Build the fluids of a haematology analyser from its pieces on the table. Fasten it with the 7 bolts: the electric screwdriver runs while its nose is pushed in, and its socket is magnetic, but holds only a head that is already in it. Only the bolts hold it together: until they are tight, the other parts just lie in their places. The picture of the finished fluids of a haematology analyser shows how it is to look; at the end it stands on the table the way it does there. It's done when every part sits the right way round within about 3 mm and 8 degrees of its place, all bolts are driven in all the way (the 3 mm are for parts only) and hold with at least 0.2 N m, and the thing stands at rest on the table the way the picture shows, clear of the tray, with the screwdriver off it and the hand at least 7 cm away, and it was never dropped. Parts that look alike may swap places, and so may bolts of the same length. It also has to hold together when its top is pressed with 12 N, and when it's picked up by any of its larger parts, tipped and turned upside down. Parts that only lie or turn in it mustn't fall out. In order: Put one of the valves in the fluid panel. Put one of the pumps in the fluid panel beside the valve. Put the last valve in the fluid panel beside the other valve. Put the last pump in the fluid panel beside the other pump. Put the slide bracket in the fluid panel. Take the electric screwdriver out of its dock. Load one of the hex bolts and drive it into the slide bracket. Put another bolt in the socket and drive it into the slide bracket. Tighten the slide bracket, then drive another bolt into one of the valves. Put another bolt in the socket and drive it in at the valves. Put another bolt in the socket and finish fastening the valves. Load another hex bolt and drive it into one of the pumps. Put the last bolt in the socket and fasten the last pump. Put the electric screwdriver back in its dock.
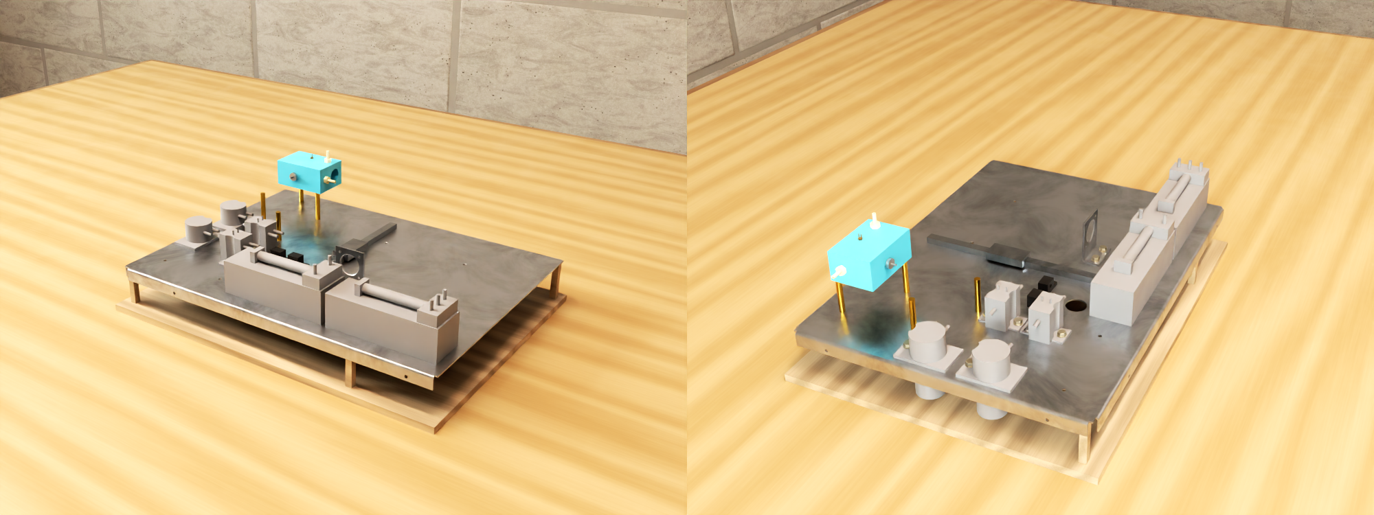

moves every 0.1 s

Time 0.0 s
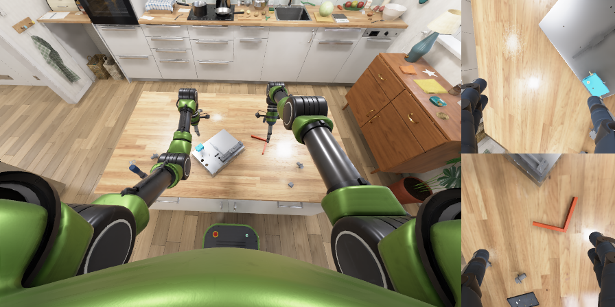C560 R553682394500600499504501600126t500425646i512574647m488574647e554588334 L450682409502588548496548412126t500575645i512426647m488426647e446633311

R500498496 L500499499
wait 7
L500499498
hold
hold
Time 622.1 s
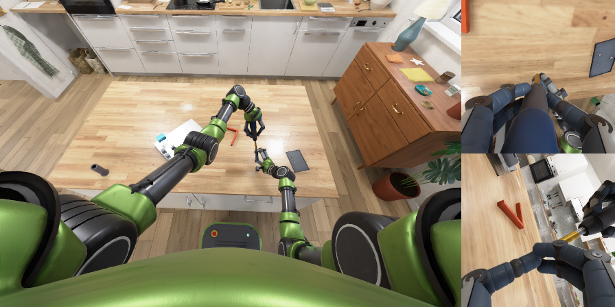C560 R539700369453503588521403514000t500495629i512503630m488505631e555658240 L535673381518592465597477491018t500517644i512482646m488480647e475615322

L500499498
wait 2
L500498498
hold
L501498498
hold
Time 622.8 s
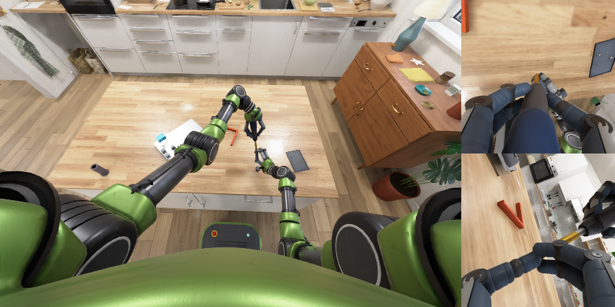C560 R539700369453503588521403514000t500495629i512503630m488505631e555658240 L535673381518592465597478491018t500517644i512482646m488480646e475615321

L500499499
hold
hold
L498499498
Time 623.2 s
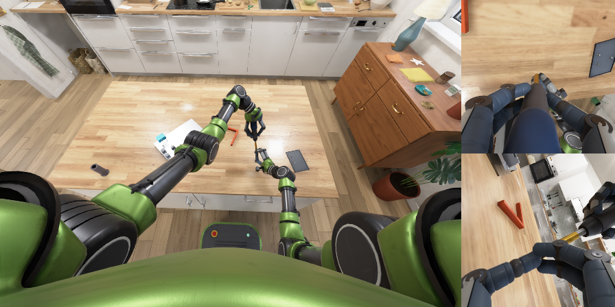C560 R539700369453503588521403514000t500495629i512503630m488505631e555658240 L535673381518592465597478491018t500517644i512482646m488480646e476615322

L498500498
hold
hold
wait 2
L499498499
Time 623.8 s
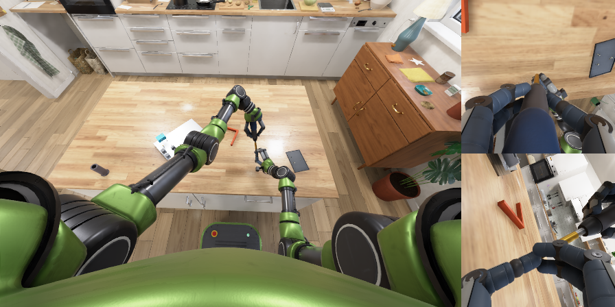C560 R539700369453503588521403514000t500495629i512503630m488505631e555658240 L535673381518592465597477491018t500517644i512482646m488480646e475615322

L498496499
L498493501
L497489502
L496482502502500500500
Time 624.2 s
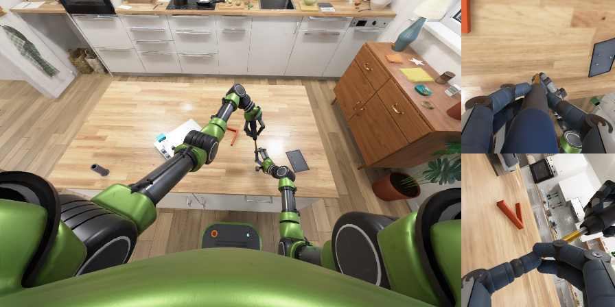C560 R539699369453503588521403514000t500495629i512503630m488505631e555658240 L535672382518592465597477491018t500517644i512482646m488480646e475615322

L495477501504499500500
L493472495506498500500
L492470490509498499500
L492470486510498499500
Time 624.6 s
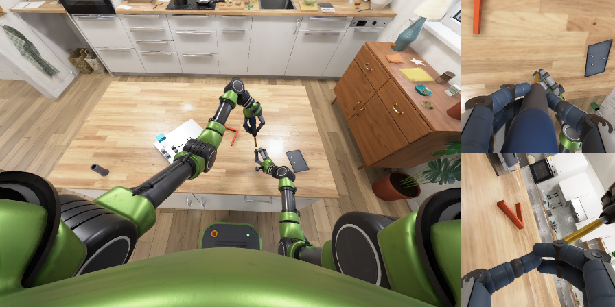C560 R539699369453503588521403514000t500495629i512503630m488505631e555658240 L532663380519594473597478491018t500517644i512482646m488480646e473622317

L493474486509498500500
L495482490
L497490495503499500500
hold
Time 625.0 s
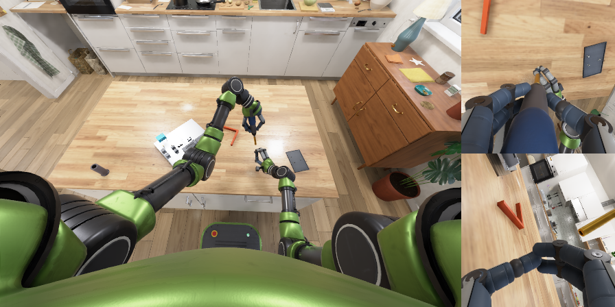C560 R539700370453503588521403514000t500495629i512503630m488505631e555658240 L531657378520596480597478491018t500517644i512482646m488480646e471628313

L499498499500500500500
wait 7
L499498499
hold
hold
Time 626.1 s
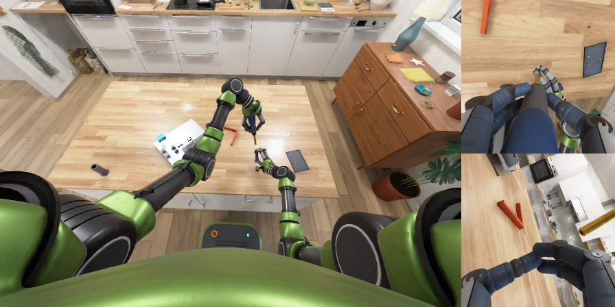C560 R539700369453503588521403514000t500495629i512503630m488505631e555658240 L531657378520596480597478491018t500517644i512482646m488480646e471628312

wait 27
L499499500500499501500
L500501501498494503500
L502503503495489505500
L503505504493484506500
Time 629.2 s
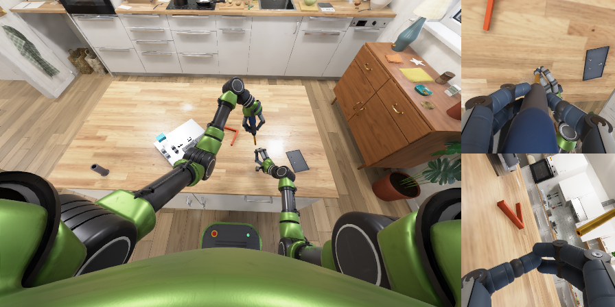C560 R539700369453503588521403514000t500495629i512503630m488505631e555658240 L532658379518596478598482500018t500517644i512482646m488480646e472628313

L503506506493481507500
L503507506492480508500
L503506506492480509500
Rt500504498 L503506505492480509500
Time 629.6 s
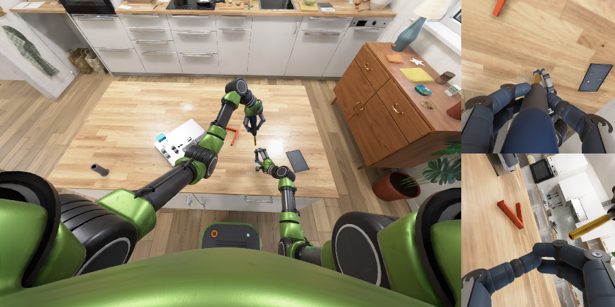C560 R539700369453503588521403514000t500495629i512503630m488505631e555658240 L533661381514595472597493524018t500517644i512482646m488480646e474626314

L503506505492480508500
L503507505492480508500
L503506506492480508500
L502506506493481508500
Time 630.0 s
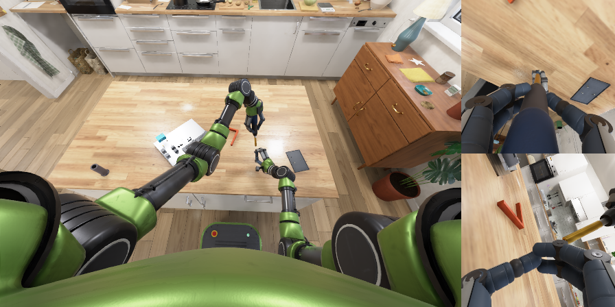C560 R539700369453503588521403514000t500495629i512503630m488505631e555658240 L534664383512593465588506547018t500517644i512482646m488480646e476623315

L502506506493482508500
L502505505494484507500
L502503504495486506500
L501503503496488505500
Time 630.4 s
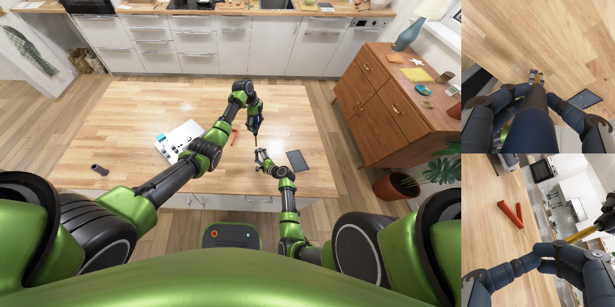C560 R539700369453503588521403514000t500495629i512503630m488505631e555658240 L535666385512591460577517562018t500517644i512482646m488480646e478619317

L501502502497491504500
L500501500498494503500
hold
L499498499
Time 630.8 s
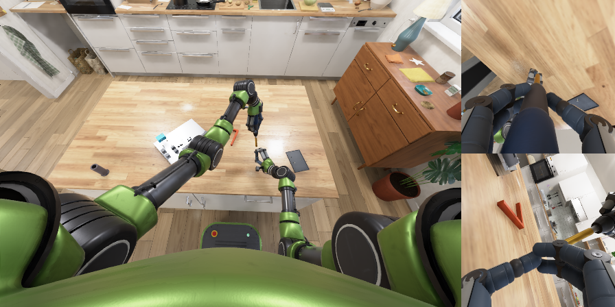C560 R539700369453503588521403514000t500495629i512503630m488505631e555658240 L535667385511590459572521566018t500517644i512482646m488480646e479618318

hold
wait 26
L500502497
L500506495
L501510493
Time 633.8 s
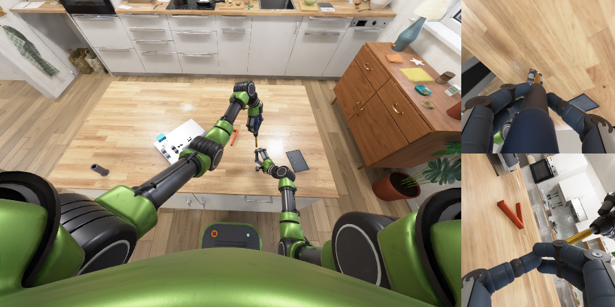C560 R539700369453503588521403514000t500495629i512503630m488505631e555658240 L535669385511590459572521566018t500517644i512482646m488480646e479618318

L501510493
L500509494
L500506495
L499504496
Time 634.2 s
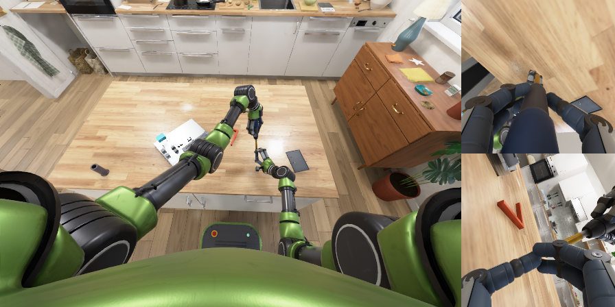C560 R539700369453503588521403514000t500495629i512503630m488505631e555658240 L536672383511590459572521566018t500517644i512482646m488480646e479620316

L500503497
hold
L499500498
L499499498
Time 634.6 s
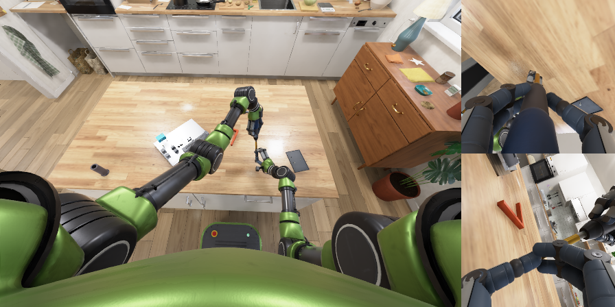C560 R539700369453503588521403514000t500495629i512503630m488505631e555658240 L536673383511591459572521566018t500517644i512482646m488480646e479621316

hold
L499499498
L500499498
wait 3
L500499498500500499500
hold
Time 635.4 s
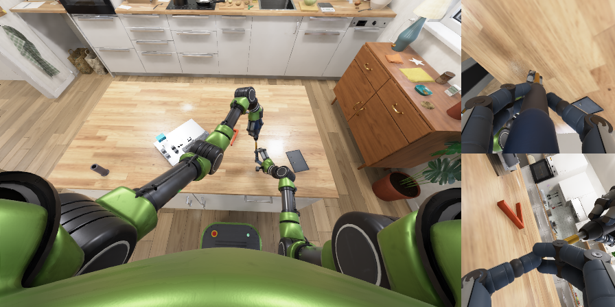C560 R539700369453503588521403514000t500495629i512503630m488505631e555658240 L536674382511590459572521566018t500517644i512482646m488480646e479621316

L500499498
hold
hold
hold
L499500498
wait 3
L498500498
hold
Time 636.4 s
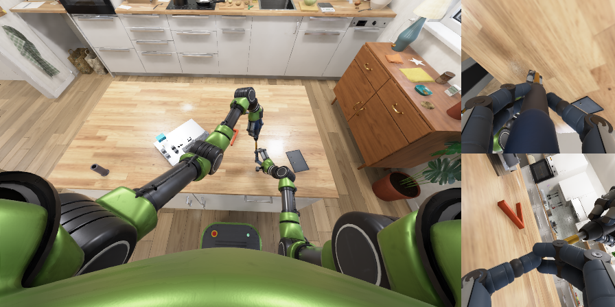C560 R539700369453503588521403514000t500495629i512503630m488504631e555658240 L536674382512590459572521566018t500517644i512482646m488480646e479621315

hold
L499498499
L499496500
L498493501
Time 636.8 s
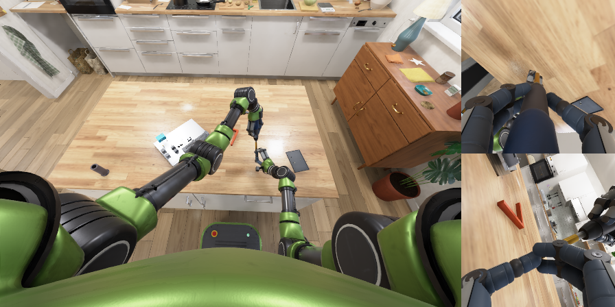C560 R539700369453503588521403514000t500495629i512503630m488504631e555658240 L536674382512590459572521566018t500517644i512482646m488480646e479621316

L497490502
L496485502502503498500
L494481501505506495500
L491482495509510491500
